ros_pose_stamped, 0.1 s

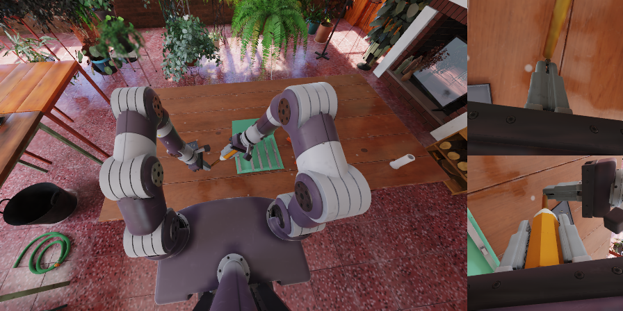R 374 -23 952, 1 64 -77, 0 77 64, 35. L 372 87 841, -1 -42 -91, -100 0 1, 2. Base. Camera 9 -8 1575, 49 -6 -87, -12 -99 0
right_pose: {position: {x: 0.3743, y: -0.0227, z: 0.9522}, orientation: {x: 0.002, y: 0.940, z: 0.340, w: 0.004}}
right_gripper: {position: 0.0352}
left_pose: {position: {x: 0.3723, y: 0.0866, z: 0.8411}, orientation: {x: 0.691, y: -0.691, z: 0.149, w: 0.155}}
left_gripper: {position: 0.0016}
base: {forward: 0.0000, left: 0.0000, turn_left: 0.000}

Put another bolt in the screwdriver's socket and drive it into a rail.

right_pose: {position: {x: 0.3716, y: -0.0191, z: 0.9494}, orientation: {x: 0.003, y: 0.940, z: 0.341, w: 0.004}}
right_gripper: {position: 0.0252}
left_pose: {position: {x: 0.3721, y: 0.0869, z: 0.8424}, orientation: {x: 0.691, y: -0.691, z: 0.149, w: 0.155}}
left_gripper: {position: 0.0000}
base: {forward: 0.0000, left: 0.0001, turn_left: 0.000}
